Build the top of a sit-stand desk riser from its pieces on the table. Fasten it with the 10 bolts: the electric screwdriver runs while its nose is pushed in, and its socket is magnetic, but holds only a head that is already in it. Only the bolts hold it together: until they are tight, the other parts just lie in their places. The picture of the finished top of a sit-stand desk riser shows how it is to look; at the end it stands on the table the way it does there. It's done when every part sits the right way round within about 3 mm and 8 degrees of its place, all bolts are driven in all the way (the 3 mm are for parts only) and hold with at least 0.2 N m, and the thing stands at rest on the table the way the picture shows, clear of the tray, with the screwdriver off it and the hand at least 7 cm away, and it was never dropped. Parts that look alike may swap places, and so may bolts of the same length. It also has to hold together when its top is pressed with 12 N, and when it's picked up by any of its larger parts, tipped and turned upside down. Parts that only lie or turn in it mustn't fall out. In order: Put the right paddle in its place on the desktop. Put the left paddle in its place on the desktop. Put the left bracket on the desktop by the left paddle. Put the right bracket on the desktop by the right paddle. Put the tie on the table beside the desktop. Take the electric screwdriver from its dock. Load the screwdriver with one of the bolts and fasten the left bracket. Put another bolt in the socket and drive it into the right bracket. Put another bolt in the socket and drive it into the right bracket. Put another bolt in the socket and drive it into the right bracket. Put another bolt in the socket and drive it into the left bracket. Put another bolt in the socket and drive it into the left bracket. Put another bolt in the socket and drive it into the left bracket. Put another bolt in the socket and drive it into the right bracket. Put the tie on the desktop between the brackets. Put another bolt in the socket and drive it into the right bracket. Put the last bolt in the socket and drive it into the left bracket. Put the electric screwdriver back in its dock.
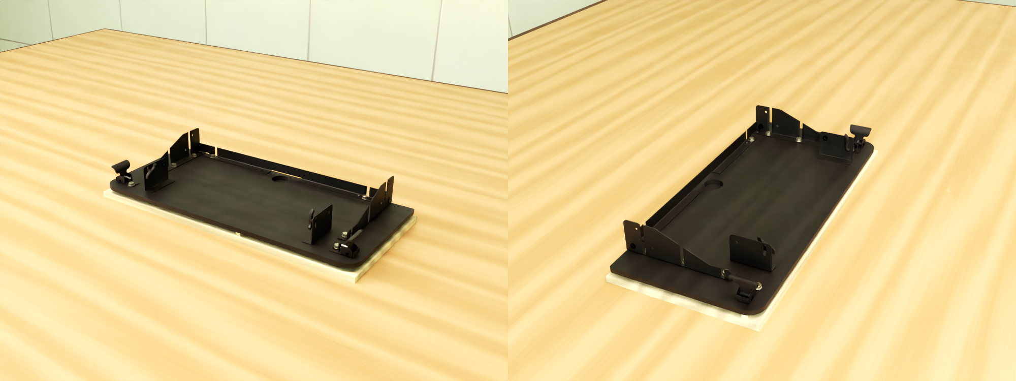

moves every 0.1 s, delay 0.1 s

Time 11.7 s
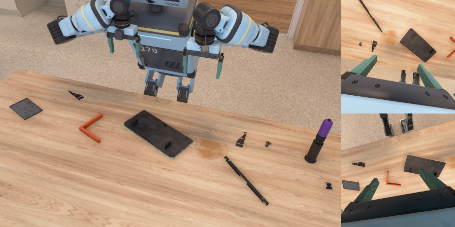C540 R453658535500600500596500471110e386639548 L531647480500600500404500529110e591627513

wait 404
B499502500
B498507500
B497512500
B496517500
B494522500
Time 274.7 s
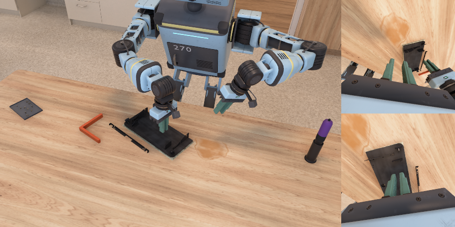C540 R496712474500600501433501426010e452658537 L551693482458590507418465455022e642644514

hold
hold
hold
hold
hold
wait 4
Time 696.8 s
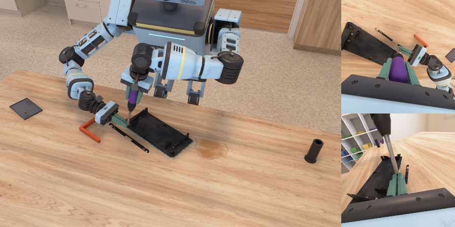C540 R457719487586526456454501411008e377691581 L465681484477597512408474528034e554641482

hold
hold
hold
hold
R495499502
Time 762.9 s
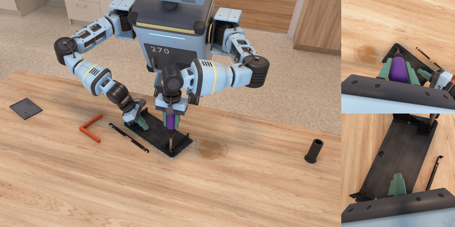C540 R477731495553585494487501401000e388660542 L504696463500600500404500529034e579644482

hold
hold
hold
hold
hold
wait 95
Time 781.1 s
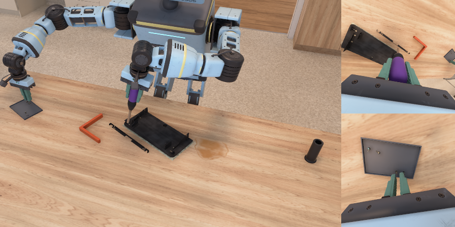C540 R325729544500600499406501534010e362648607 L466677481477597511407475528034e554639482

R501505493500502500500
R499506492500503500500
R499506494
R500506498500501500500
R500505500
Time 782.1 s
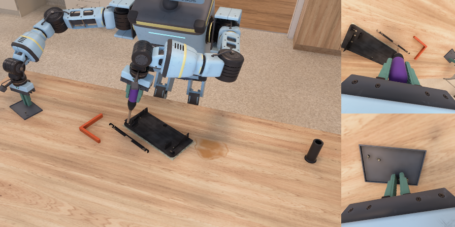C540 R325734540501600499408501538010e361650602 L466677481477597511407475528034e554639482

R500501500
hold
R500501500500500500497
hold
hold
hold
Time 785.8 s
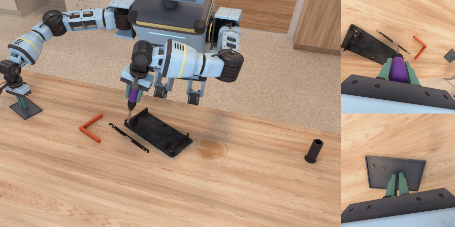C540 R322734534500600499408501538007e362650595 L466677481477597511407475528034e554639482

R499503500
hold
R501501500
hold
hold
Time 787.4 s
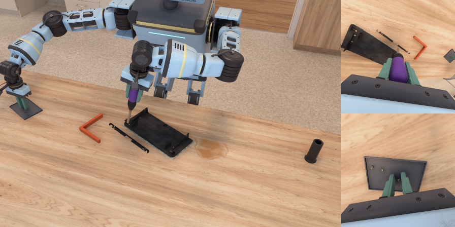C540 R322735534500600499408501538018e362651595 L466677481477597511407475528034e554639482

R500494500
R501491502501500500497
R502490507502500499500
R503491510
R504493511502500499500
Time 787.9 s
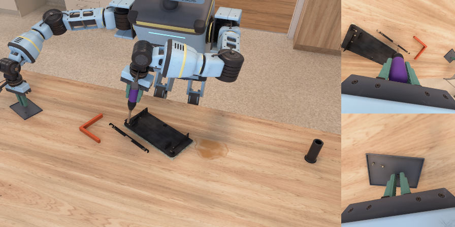C540 R323731536501600500408501538012e362650596 L466677481477597511407475528034e554639482

R503495509
hold
R501500500500500500503
R501500500
R500500500500500500497
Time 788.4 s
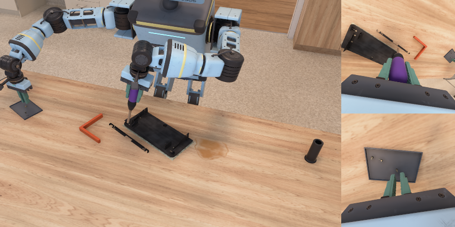C540 R324729539502600502408501538015e361649600 L466677481477597511407475528034e554639482

hold
R500500500
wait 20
R500501500
R501506500
R501510500
R501510500
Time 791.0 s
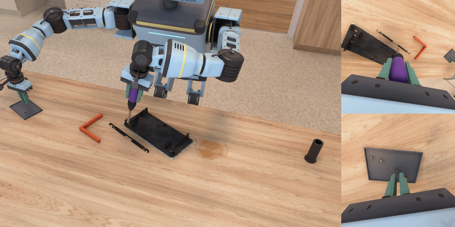C540 R324730539502600502408501538009e361649599 L466677481477597511407475528034e554639482

R501508500
R500506500
R500504500
R500503500
R500502500
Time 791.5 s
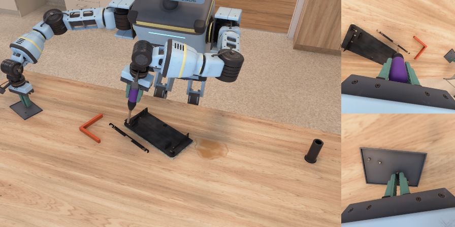C540 R324734539502600502408501538009e362650598 L466677481477597511407475528034e554639482

R500502501
hold
R501502501
R501503501501500499503
R501503501501500499503
R500503501500500500496
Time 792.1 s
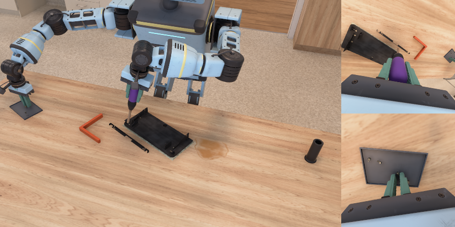C540 R325735539502600502408501538012e362651598 L466677481477597511407475528034e554639482

hold
hold
R502503501501500499495
hold
hold
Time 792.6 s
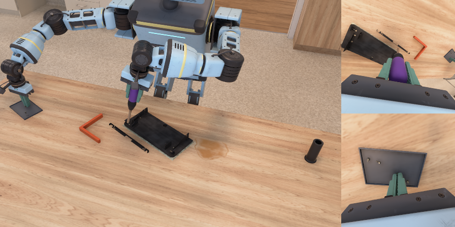C540 R324735539502600502408501539002e362651598 L466677481477597511407475528034e554639482

hold
R501503500
hold
hold
R501503500500500500500
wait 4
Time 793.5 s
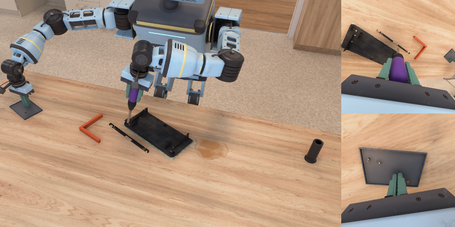C540 R324735539501600502408501539002e362651598 L466677481477597511407475528034e554639482

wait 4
R502500500
R505494499500498499500
R511488496499496497500
R527486490497492494500 L501499500
R541489485495488492500
R546492483494486492500e500495507
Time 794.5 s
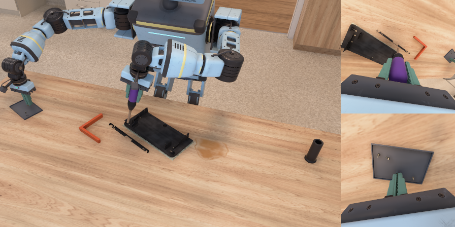C540 R331731537506600500405506532002e361649601 L466677481477597511407475528034e554639482

R548493482493485491500
R548493481492485491500
R548495481492485491500
R548496481491485492500
R548496481491486492500
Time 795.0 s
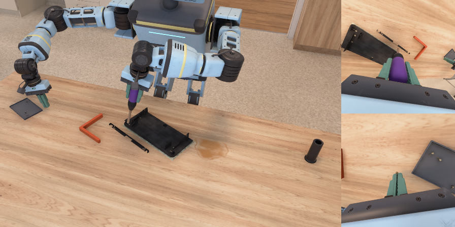C540 R357727527523597491403523503002e361648603 L466677481477597511407475528034e554638482

R546495482491486492500
R546496482490486493500e500499493
R547495481489487493500
R547494481489487493500
R547495482488487493500
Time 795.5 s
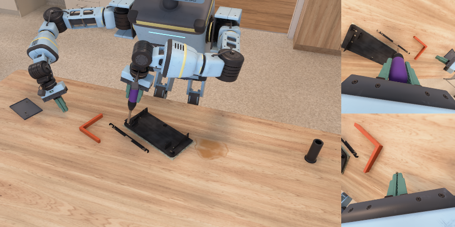C540 R383724517539590482410533472002e362649599 L466677481477597511407475528034e554638482

R547495482488487494500
R547495482487487495500e501503485
R547495482487488495500
R547495482487488494500
R546494483486488494500
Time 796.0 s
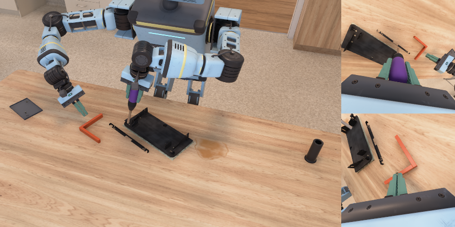C540 R409722507554580474424532443002e362652591 L466678481477597512407475528034e554639482

R546495483486489495500
R546495483485490496500
R545496482485490496500e507510478
R544497481485491496500
R544497480485491496500
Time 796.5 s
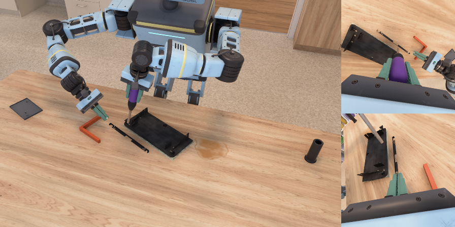C540 R435719497567566467441520421002e365657580 L466677481477597511407475528034e554639482

R540498483486492497500 L500500500
R531498486488494497500
R521499490492496498500
R512500495495498499500
R506500498
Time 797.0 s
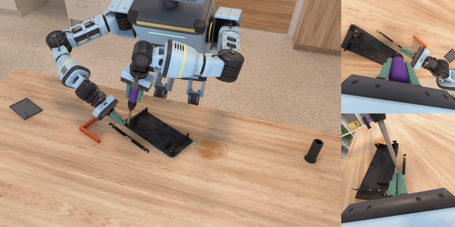C540 R454718488575554462453504412002e371666570 L466677481477597511407475528034e554639482

R504500500
R503500500499500500500
hold
R501500500
hold
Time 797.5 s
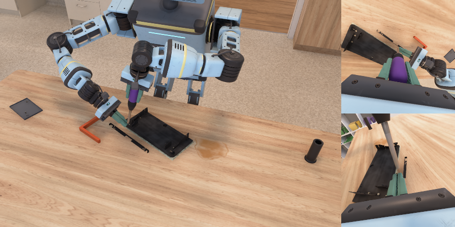C540 R456718488576553461454501411002e371666569 L466677481477597511407475528034e554639482

hold
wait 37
L500499502
L499500506
L499501507
L499502504
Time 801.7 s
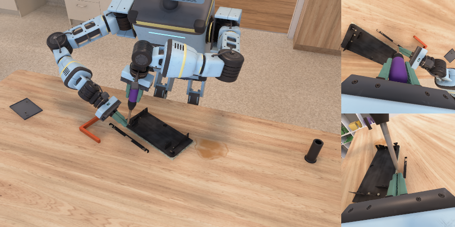C540 R456718488576553461454501411002e372666569 L466678482477597511407475528034e554639482

L499502501
hold
L500501500
hold
L500500500
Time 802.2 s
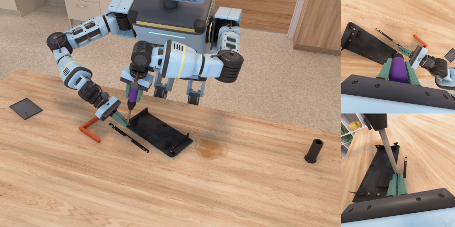C540 R456718488576553461454501411002e372666569 L465679483477597511407475528034e554639482

L500500500
L500501500
L500501500
L499501500
R500499500 L499502500
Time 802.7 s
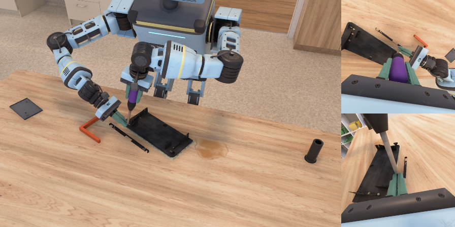C540 R456718488576553461454501411002e372666569 L465680483477597512407475528034e554640482

L499502501
L499503501
L499503501
L499504501
R501497500499499498500
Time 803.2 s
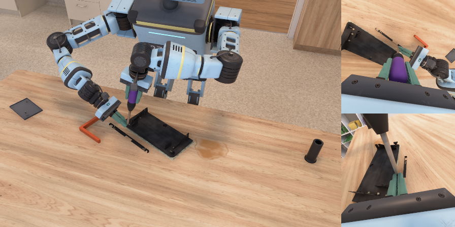C540 R456719488575553461454501411002e372666569 L465680483477597511407475528034e553640482

R502497500498499495500
R502497499496500492500 L500503500
R502498499494500490500
R502498499494500489500 L499503500
R502498500494500488500
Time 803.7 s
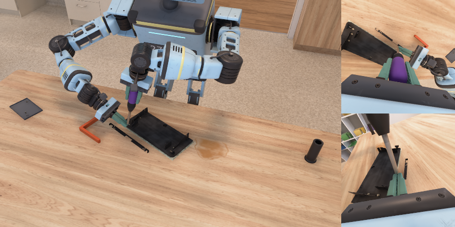C540 R456719487580544460455501411001e372673572 L465681483477597511407475528034e553640482

R502499500494500488500
R502498499495500490500
R502498499497500494500
R502498500498500497500
L500501501
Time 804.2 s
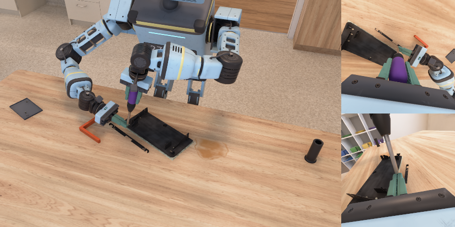C540 R457719487586527456455501411001e376685578 L465681483477597511407475528034e553640482

L500499501
L500498500
hold
hold
hold
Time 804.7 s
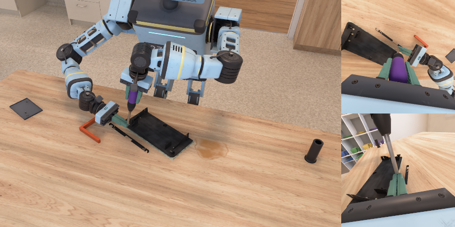C540 R457718487586525456455501411001e376686578 L465681483477597511407475528034e553640482

hold
hold
hold
hold
hold
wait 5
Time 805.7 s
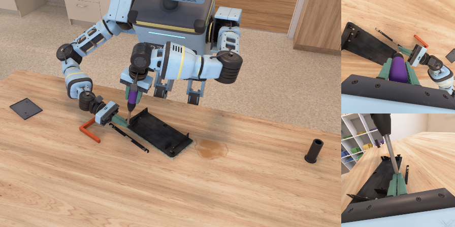C540 R457718487586525456455501411001e376686578 L465681483478597511407475528034e553640482

hold
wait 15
R500500500500500500514
R500500500500500500511
L500498500
hold
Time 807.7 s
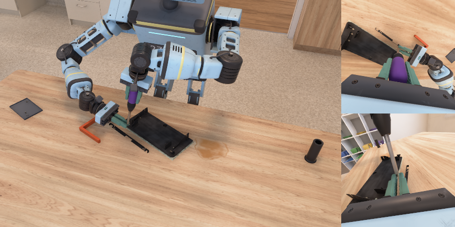C540 R457718487586525456455501411012e376686578 L465681483477597512407475528034e553640482

hold
hold
hold
R496499502
R492498504
R490497506 L502493498
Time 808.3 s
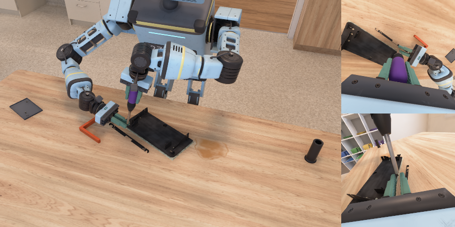C540 R456718487586525456455501411012e376686579 L465681483477597511407475528034e553640482

R490496506 L504486495
R493497504 L508485483499500499500
L513488470499500498500
R505498500501499503500 L522491465498500496500
R511495501503497508497 L532495467497500495500
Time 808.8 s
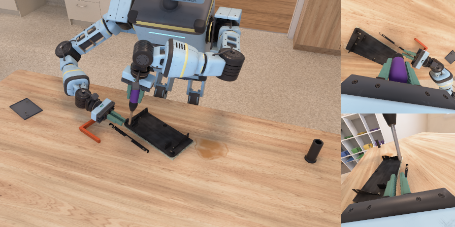C540 R452717490586525456455501411012e374684582 L469675476479597511407477528034e555637482

R518495503504494514506 L541499476497500494500
R524498505506492520500e497466467 L546503486497500494500
R527502506507491523500 L547506497497500494500
R527506507507490524492 L546508506497500494500
R527511507508489524500 L544509514497500495500
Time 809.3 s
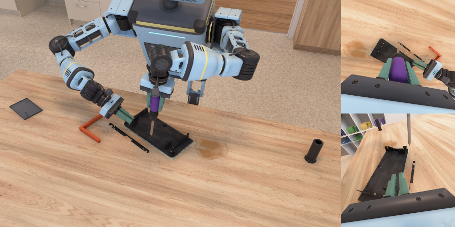C540 R463716492579553469466497406008e373670568 L491676465489599505405488529034e569636482

R526516506508489524500 L542509519498500495500e539500506
R522521505507490521500 L540510525499500496500
R517524505506492516500 L536511529499500497500
R510521504504495509500 L528514526499500497500
R503515502 L520517521
